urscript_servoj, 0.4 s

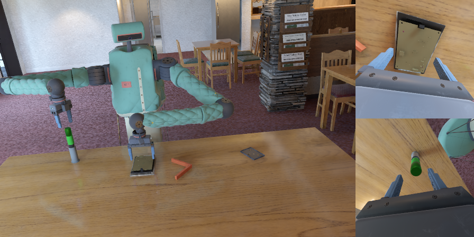R joints 99 77 -91 135 -83 94 -2, 526 -359 246, 0 1 -100, -87 50 0, 66. L joints 69 36 -79 114 74 -95 -107, 664 52 62, 0 -1 -100, -5 -100 1, 106. Torso joints 604. Base. Camera 2022 223 828, -92 2 -38, 6 100 -8
servoj([1.7288, 1.3479, -1.5859, 2.3621, -1.4531, 1.6359, -0.0299]) # right
rq_move(102) # right
servoj([1.2088, 0.6282, -1.3801, 1.9968, 1.2923, -1.6569, -1.8674]) # left
rq_move(9) # left
set_torso([0.604])
set_base([0.000, 0.000, 0.0000])

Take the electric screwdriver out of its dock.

servoj([1.7058, 1.3475, -1.5950, 2.3684, -1.4787, 1.6168, -0.0251]) # right
set_base([0.000, 0.000, 0.0004])
